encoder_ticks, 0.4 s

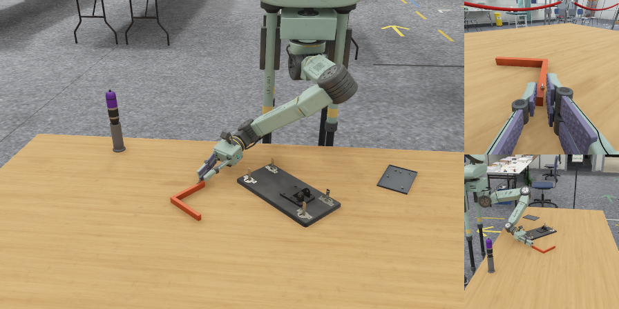R joints -17 102 128 132 9 -76 56, 675 -323 37, 80 -53 -26, -55 -83 0, 13. Torso joints 608. Base. Camera 1840 -105 788, -86 -10 -50, -10 99 -1
1855,3213,3504,3552,2153,1186,2683,13,608,0,0,2048

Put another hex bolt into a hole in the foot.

1869,3204,3497,3530,2138,1182,2688,13,608,0,0,2048
